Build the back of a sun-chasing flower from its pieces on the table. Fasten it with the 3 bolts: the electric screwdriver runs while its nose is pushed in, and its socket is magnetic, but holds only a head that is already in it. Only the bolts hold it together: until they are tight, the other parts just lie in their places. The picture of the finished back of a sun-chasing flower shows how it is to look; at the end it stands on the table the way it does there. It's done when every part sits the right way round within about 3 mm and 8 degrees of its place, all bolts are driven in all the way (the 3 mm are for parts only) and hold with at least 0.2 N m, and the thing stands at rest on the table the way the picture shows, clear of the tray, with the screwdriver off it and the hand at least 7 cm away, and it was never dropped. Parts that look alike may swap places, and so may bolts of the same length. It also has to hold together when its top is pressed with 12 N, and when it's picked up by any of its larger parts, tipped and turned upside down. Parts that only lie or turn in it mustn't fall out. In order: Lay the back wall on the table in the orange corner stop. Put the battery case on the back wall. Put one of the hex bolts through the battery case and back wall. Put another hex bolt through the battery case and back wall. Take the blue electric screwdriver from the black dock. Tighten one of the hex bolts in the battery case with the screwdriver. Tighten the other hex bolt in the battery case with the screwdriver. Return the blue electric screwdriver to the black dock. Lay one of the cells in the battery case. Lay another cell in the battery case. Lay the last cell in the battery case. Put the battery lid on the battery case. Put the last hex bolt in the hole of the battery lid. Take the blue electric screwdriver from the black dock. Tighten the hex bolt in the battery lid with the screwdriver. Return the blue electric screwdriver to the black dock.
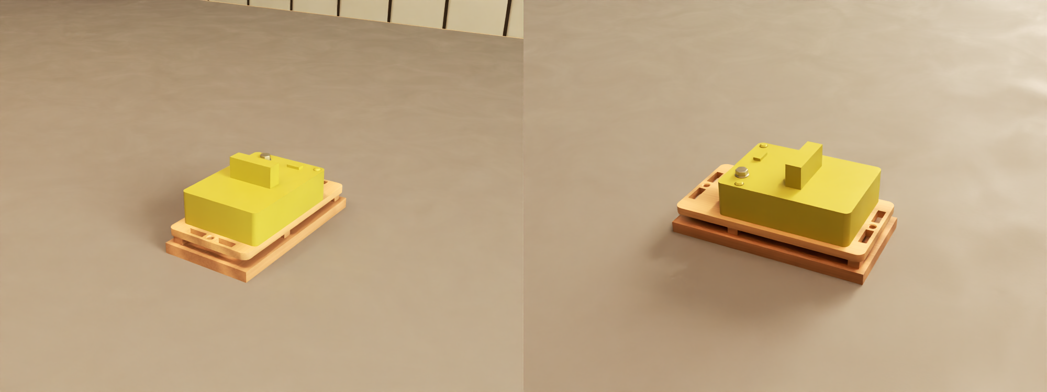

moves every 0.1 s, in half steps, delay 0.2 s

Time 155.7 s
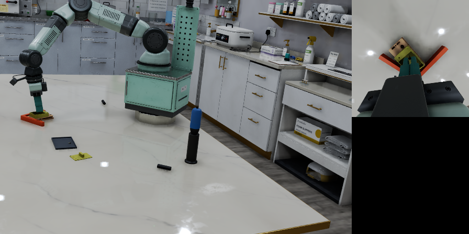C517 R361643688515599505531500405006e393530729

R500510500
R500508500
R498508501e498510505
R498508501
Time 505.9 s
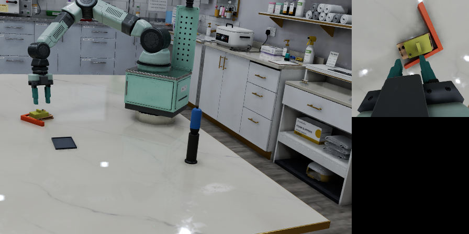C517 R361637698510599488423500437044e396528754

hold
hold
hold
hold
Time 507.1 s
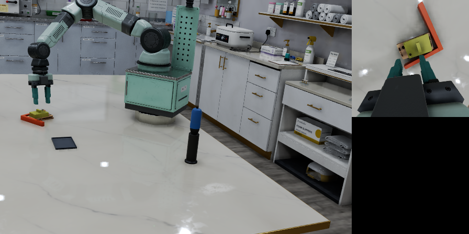C517 R361637698510599488423500437044e396528754

hold
hold
hold
hold
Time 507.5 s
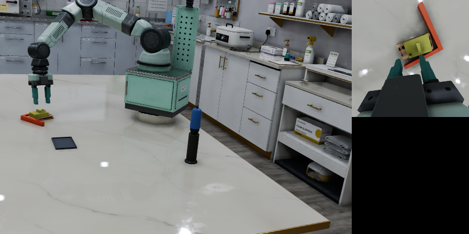C517 R361637698510599488423500437044e396528754

hold
hold
hold
hold
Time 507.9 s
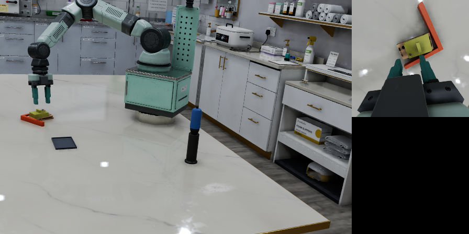C517 R361637698510599488423500437044e396528754

hold
hold
hold
hold
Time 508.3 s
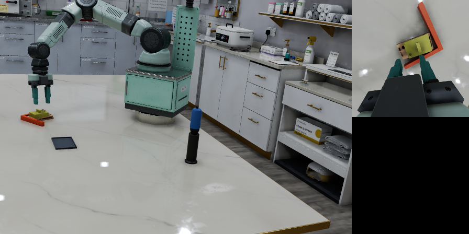C517 R361637698510599488423500437044e396528754

hold
hold
hold
hold
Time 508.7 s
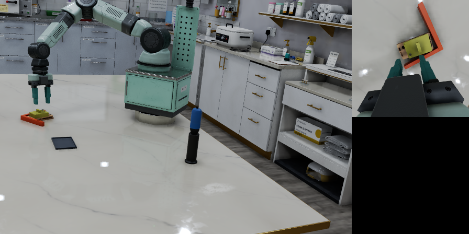C517 R361637698510599488423500437044e396528754

hold
hold
hold
hold
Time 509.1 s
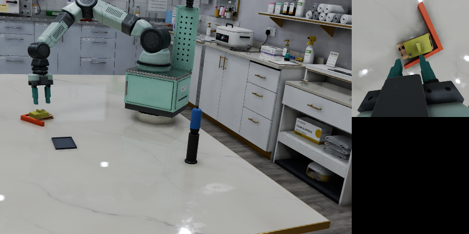C517 R361637698510599488423500437044e396528754

hold
hold
hold
hold
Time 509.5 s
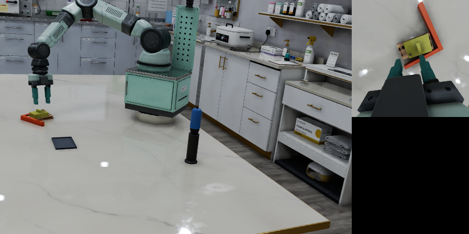C517 R361637698510599488423500437044e396528754

hold
hold
hold
hold
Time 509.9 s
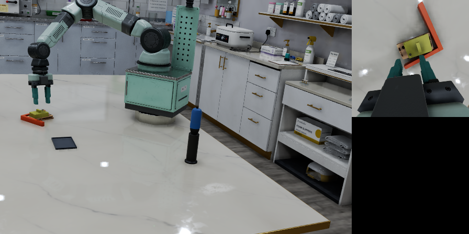C517 R361637698510599488423500437044e396528754

hold
hold
hold
hold
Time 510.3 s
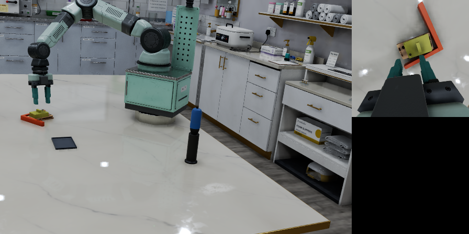C517 R361637698510599488423500437044e396528754

hold
hold
hold
hold
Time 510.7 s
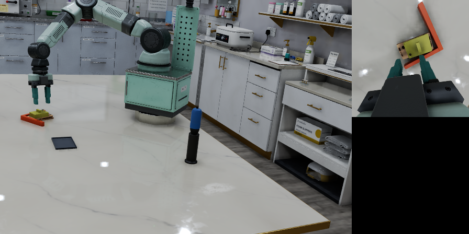C517 R361637698510599488423500437044e396528754

R502500499
R505496491
R512488482
R525476466
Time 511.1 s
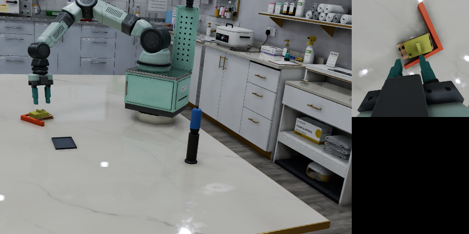C517 R361637697510599488423500437044e396528753

R539464454503500501500
R550454443
R558446435e517448463
R563448431501500502500
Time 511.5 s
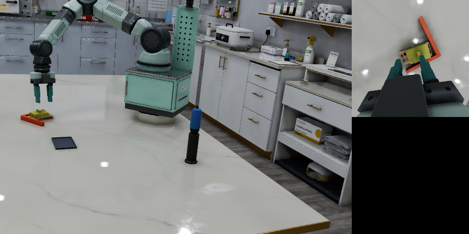C517 R367631690509599489423500437044e398520747

R566456430
R569458426503500501500
R568460427503500501514e519464447
R570460428
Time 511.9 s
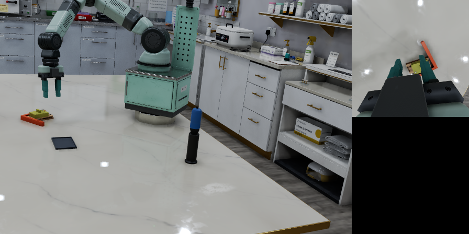C517 R379622677508599489423500437044e401511740

R574462433502500499500
R577464434503500501500
R579468435
R580470437
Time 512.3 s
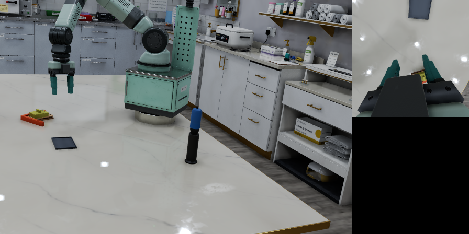C517 R396612660507599491423500437058e408501725

R582470436502500499500e529480449
R583470438503500501500
R583472443
R583474449501500502500
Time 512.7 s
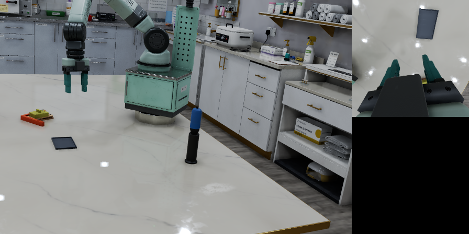C517 R414606647507600493423501437058e415496713

R584476453e533486454
R586478452503500501500
R586478452
R588482451
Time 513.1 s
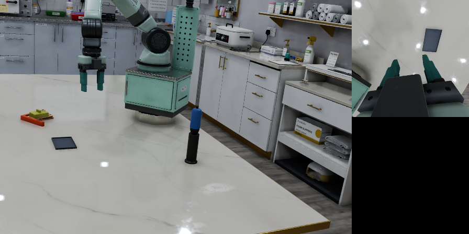C517 R432600636505600494422500437058e423493703

R594486449501500502500
R594486451e540502445
R596484455503498501500
R597484458
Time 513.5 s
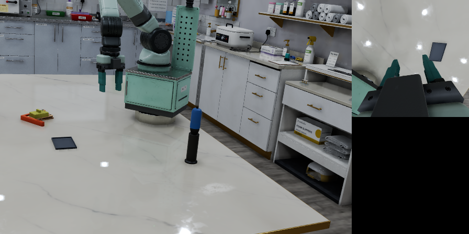C517 R451597626504600495422500437058e432491692

R597486463
R599488466501500502500
R601490472e550510454
R605494472503500501500
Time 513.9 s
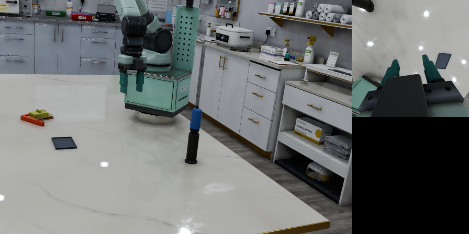C517 R472594617503600497423500436058e443492681

R602498476
R605500477503500501500
R604500479
R607502482501500502500e561524458
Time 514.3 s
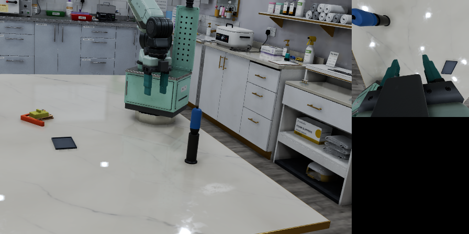C517 R494592612502600498423501437058e454495671

R604508486
R595508489501500502500
R579506492
R561506495502500499500
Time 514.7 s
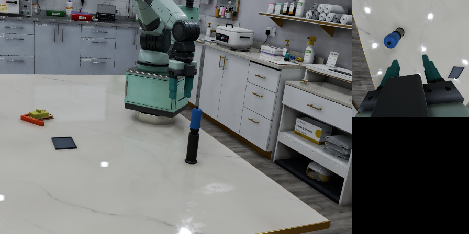C517 R516593608501600499423500437058e468500663

R537506496
R516504498
hold
hold
